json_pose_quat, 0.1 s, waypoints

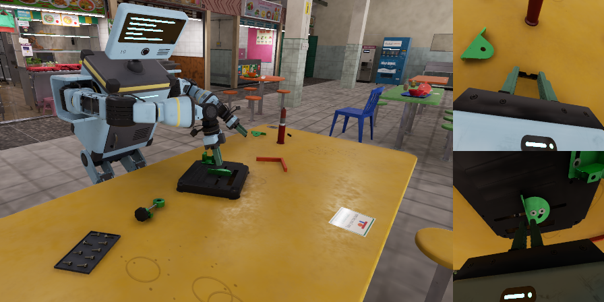R 586 47 94, 24 11 -97, -42 91 0, 9. L 341 590 46, 70 33 -63, 42 -91 -1, 38. Base. Camera 1244 -763 529, -57 74 -35, 79 62 3
{"right": {"position": [0.586, 0.047, 0.094], "rotation": [0.128, -0.212, 0.969, 0.029], "gripper": 0.009}, "left": {"position": [0.341, 0.590, 0.046], "rotation": [0.096, -0.882, -0.195, -0.418], "gripper": 0.038}, "base": [0.000, 0.000, 0.000]}

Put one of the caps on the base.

{"right": {"rotation": [0.130, -0.205, 0.970, 0.029]}, "left": {"position": [0.342, 0.588, 0.056], "rotation": [0.092, -0.881, -0.198, -0.420], "gripper": 0.029}}
